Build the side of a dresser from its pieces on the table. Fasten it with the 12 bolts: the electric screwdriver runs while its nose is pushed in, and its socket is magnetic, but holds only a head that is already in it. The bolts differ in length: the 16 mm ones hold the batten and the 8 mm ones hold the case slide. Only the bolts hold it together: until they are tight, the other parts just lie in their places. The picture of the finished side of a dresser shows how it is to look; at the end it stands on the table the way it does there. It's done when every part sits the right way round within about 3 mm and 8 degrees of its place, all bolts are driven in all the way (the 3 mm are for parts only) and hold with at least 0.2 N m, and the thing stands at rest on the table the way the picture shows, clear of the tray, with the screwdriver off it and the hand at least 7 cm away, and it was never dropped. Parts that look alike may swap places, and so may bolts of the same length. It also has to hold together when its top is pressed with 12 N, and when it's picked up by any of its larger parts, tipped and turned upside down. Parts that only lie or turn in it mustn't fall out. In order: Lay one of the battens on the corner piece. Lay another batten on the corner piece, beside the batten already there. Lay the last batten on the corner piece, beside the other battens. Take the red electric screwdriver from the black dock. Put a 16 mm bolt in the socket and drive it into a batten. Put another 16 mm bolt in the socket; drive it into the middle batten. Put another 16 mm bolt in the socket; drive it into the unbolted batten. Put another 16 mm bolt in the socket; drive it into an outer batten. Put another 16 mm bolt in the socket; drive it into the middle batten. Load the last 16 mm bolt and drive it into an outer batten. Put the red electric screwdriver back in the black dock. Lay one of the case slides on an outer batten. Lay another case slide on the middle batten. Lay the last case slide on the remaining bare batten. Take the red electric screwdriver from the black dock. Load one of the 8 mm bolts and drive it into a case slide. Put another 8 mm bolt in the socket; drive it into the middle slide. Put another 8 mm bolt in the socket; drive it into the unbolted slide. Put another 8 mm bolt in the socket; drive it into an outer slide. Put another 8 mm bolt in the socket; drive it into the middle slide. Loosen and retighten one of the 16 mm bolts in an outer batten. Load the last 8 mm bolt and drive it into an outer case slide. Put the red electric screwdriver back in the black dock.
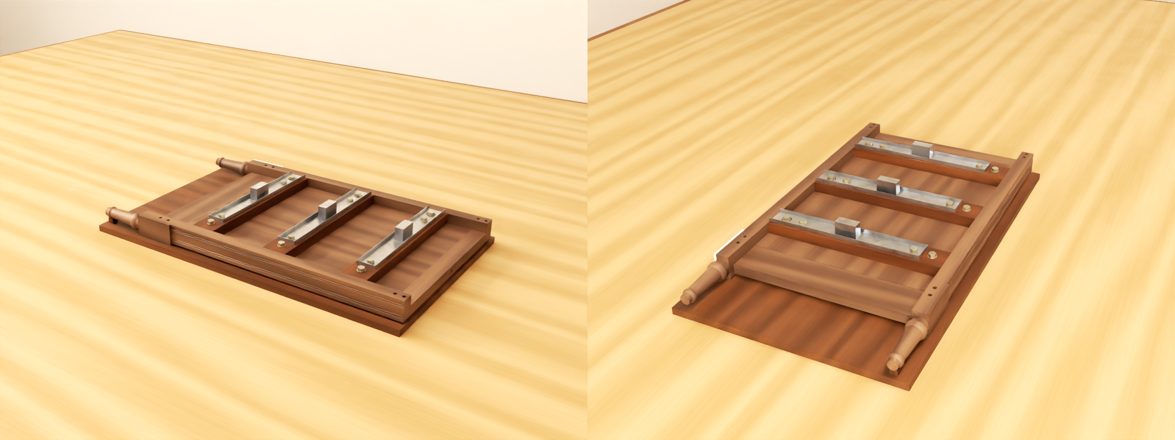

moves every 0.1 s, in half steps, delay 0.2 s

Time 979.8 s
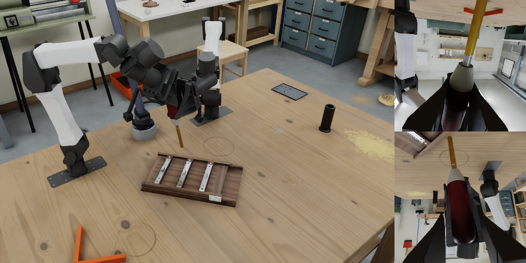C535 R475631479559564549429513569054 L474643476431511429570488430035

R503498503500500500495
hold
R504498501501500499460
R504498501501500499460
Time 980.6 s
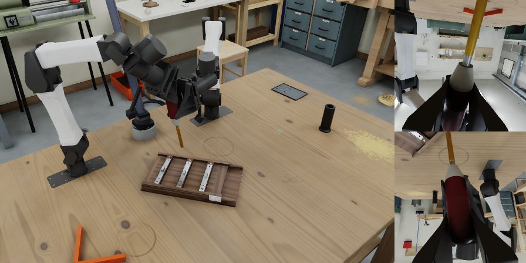C535 R476631480559564549429513569035 L474643476431511428570487430035

hold
hold
R503496503
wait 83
L498476493
L497480492
R503494503 L497486494492502500500
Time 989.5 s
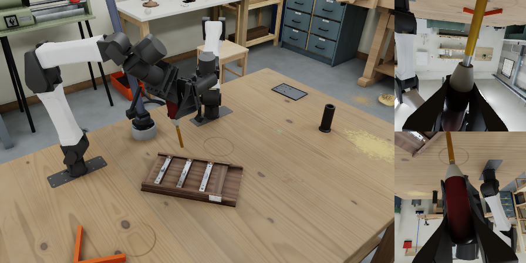C535 R476631480559564549429513569035 L474643476431511428571487430035

R504492504501498496500 L500490494494500500514
R506490506503498494500 L501498499497500500510
R507488504 L509504503499500499510
R509484506503498491500 L517504511501500499500
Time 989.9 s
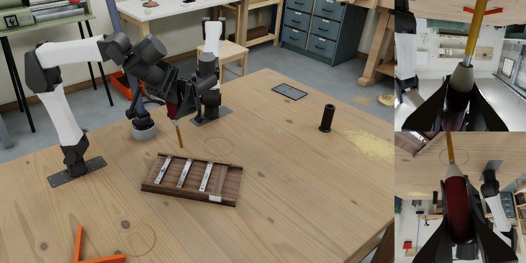C535 R476631480559565548429513569035 L474643476431510428570487430046

R510482504 L529502522503500497500
R511482503503498489500 L539500535
R514482503503502489500 L547496543501500499500
R518484495504512490500 L559496543503494500500
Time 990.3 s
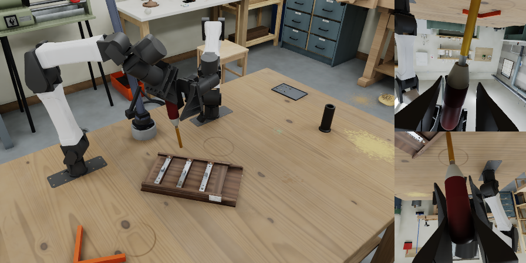C535 R476631480559565549429512569035 L477644477431512428571487430056

R521488484507524493500 L570498534508486500500
R525490480514538494500 L585500519514478500500
R531490474518552493500 L598498506517468500500
R536488471525560491500 L610494501521462501500
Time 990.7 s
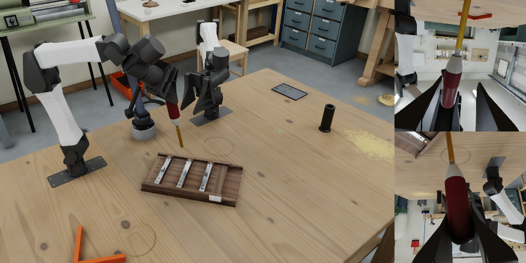C535 R477631479563563545435511575035 L488643485435513425574488434056

R536484468528564488500 L617492505524458504500
R536478468532566484500 L622492515526456505500
R536474468536566480500 L619492526524456507500
R535468467541562475500 L614492538524456510500
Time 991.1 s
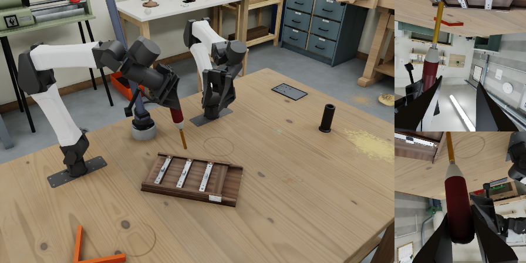C535 R480632474577558527468497595035 L509642485454523414588497453056

R532462467542560471500 L608490546523458511500
R532454467545558465500 L601490554521458515500
R531450466546558461500 L596490557520458517500
R528446468545552460500 L589492558520458517500
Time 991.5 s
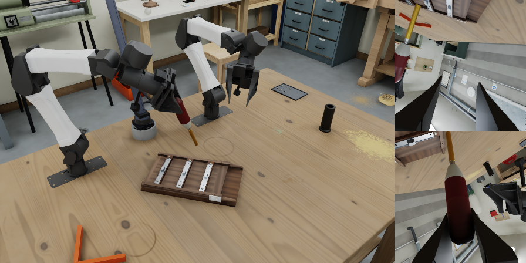C535 R484631468589546504509474596035 L531640492480536409598508481056

R524446473539542460500 L584498557521456518500
R519450480529530464500 L589508555522452521500
R517454486521520470500 L594518555523450522500
L598526559526448522500
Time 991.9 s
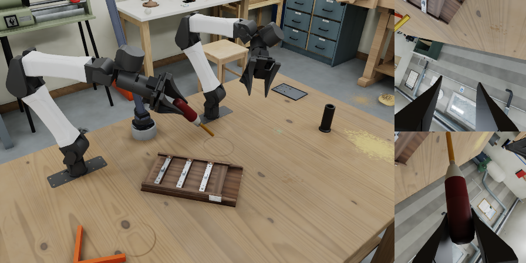C535 R487627462593532484532445577035 L549639502501547412597519512056

L599534565526446522500
L597536572524444524500
L593538576523446522500
L588536582523446522500
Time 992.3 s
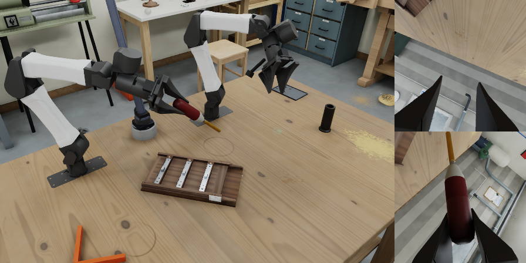C535 R488626461594528478535437569035 L567643513521561424584528546056

L579538588523446522500
L574538594520446522500
L569540598520448522500
L562536599520448522500
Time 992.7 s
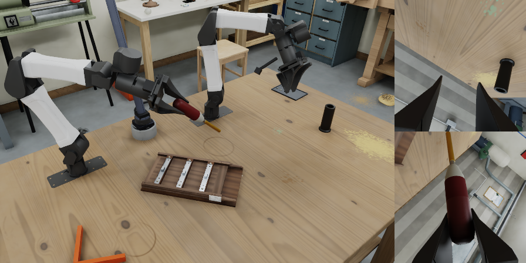C535 R488626461594528478535437569035 L584650528534575444558530576056

L557536602517450522492
L550538601516454521500
L544540601514456522492
L538540607513458524500
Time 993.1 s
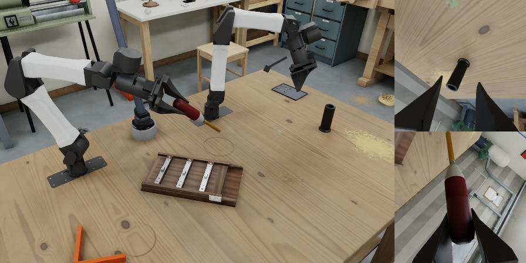C535 R488626461594528478535437569035 L597658547537586466524526593049

L533540607510460524493
L527542604509462522500
L521544604507462524492
L510546605507462524500
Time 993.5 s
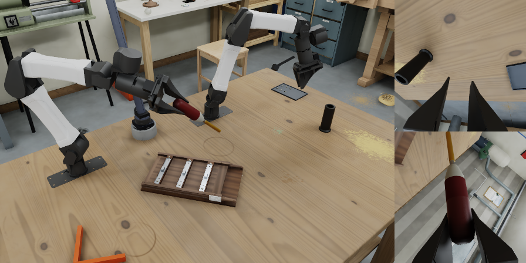C535 R488626461594528478535437569035 L605665566530594483495520598034

L502550605507462524492
L493554608507464524500
L489556606506464523493
L483560598506468523500
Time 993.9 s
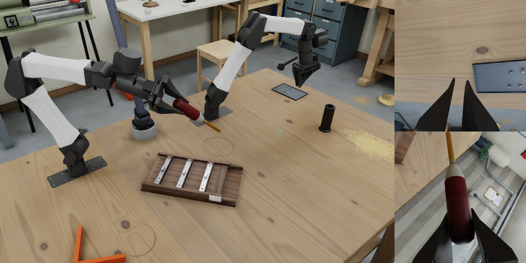C535 R488626461594528478535437569035 L608675586518598493468512594018

L480560587506472520500
L480554567503478514500
L484544546502486510500
L489532526
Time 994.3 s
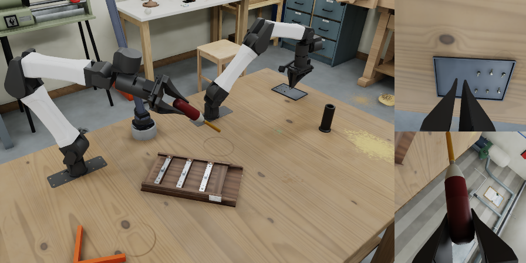C535 R488626461594528478535437569035 L605686605505600499448503585011

L495522514
hold
hold
hold
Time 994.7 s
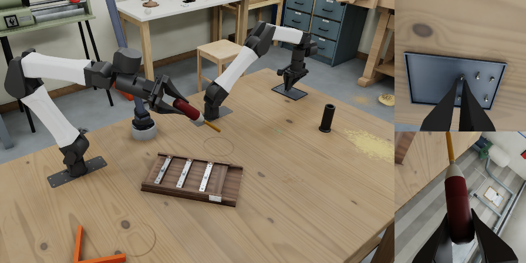C535 R488626461594528478535437569035 L603693610500600500443500582011

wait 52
L499498501
L499500501
L501506501
L501508501
L501508501
hold
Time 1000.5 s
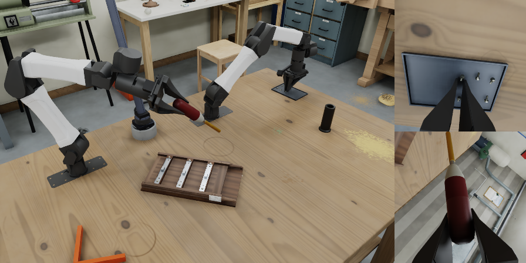C535 R488626461594528478535437569035 L603694611500600500443500582011

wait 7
L499502501
hold
hold
L499502501
hold
hold
hold
hold
L500502500500500500495
hold
hold
L500502500
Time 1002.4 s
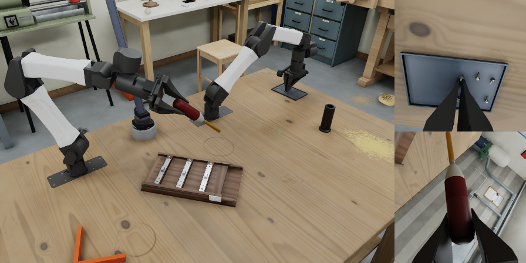C535 R488626461594528478535437569035 L603694611500600500443500582002

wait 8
L500502500500500500497
hold
hold
L501502499500500500507
hold
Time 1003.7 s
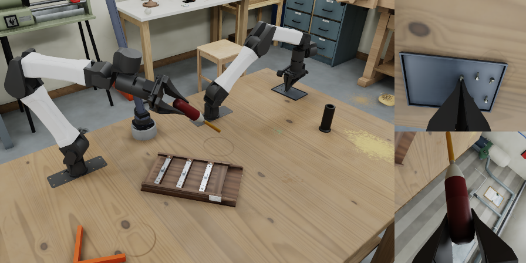C535 R488626461594528478535437569035 L603694611500600500443500582002

hold
hold
hold
hold
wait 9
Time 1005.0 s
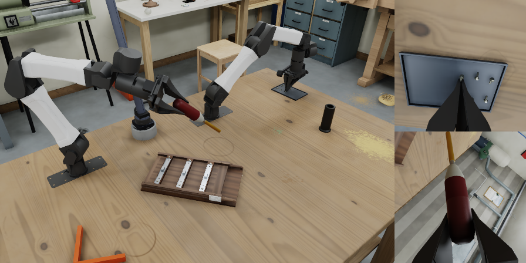C535 R487626461594528478535437569035 L603694611500600500443500582002

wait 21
R517464503503502483500 L500498500
R526468505 L499492501
R541478512504504484500 L501480493
R554488522507504484500 L505466483499500499500
R564498534507506484500 L508456463499498496500
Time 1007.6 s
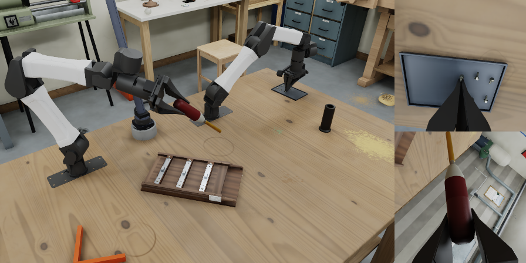C535 R488626461593528478536437569035 L603694611500600500443500582002

R571502547508506483500 L512454439497498494500
R563500544507506484500 L511458416494498492500
R550490535507504484500 L507466401491496492500
R534478519 L500470391490496490500
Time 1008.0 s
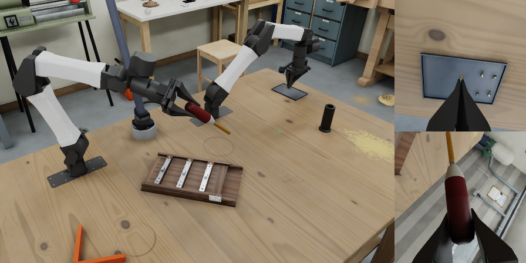C535 R497633466592529475538435566035 L604686605502600500442501582002

L496474390490496490500
L486476386489496492500
R516460501 L476478384489496495500
L470480384489498495500
